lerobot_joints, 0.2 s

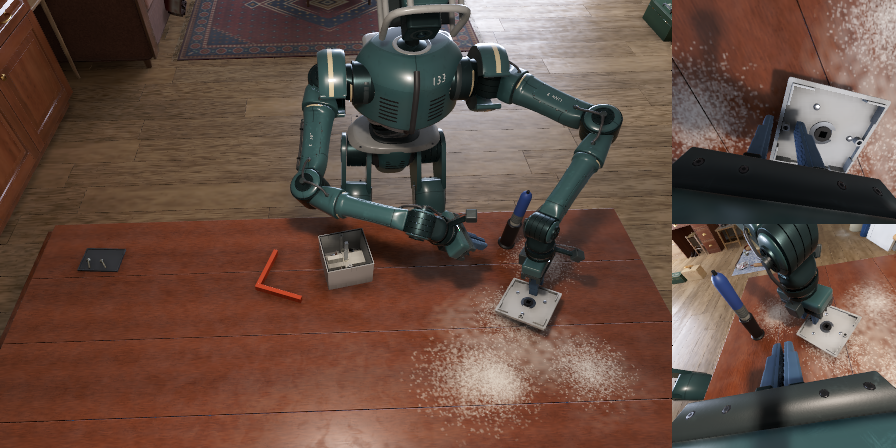R joints 67 13 -67 78 -77 60 -48, 480 129 176, -13 81 -57, 99 16 0, 4. L joints 94 44 -117 90 -102 68 101, 528 296 43, 16 19 -97, 77 -63 0, 30. Torso joints 344. Base. Camera 1185 -261 1121, -64 3 -77, 6 100 -1
{"right_j1.pos": 67.2, "right_j2.pos": 13.2, "right_j3.pos": -67.3, "right_j4.pos": 77.8, "right_j5.pos": -76.8, "right_j6.pos": 60.1, "right_j7.pos": -48.4, "right_grip.pos": 3, "left_j1.pos": 94.2, "left_j2.pos": 44.3, "left_j3.pos": -117.3, "left_j4.pos": 89.9, "left_j5.pos": -102.2, "left_j6.pos": 67.8, "left_j7.pos": 101.1, "left_grip.pos": 27, "t1.pos": 343.8, "forward.pos": 0.0, "left.pos": 0.0, "turn_left.pos": 0.0}

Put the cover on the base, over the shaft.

{"right_j1.pos": 67.2, "right_j2.pos": 13.1, "right_j3.pos": -67.3, "right_j4.pos": 77.7, "right_j5.pos": -76.7, "right_j6.pos": 60.1, "right_j7.pos": -48.4, "right_grip.pos": 6, "left_j1.pos": 94.0, "left_j2.pos": 44.2, "left_j3.pos": -117.3, "left_j4.pos": 89.6, "left_j5.pos": -102.2, "left_j6.pos": 67.7, "left_j7.pos": 101.0, "left_grip.pos": 0, "t1.pos": 343.7, "forward.pos": 0.0, "left.pos": -0.1, "turn_left.pos": 0.0}
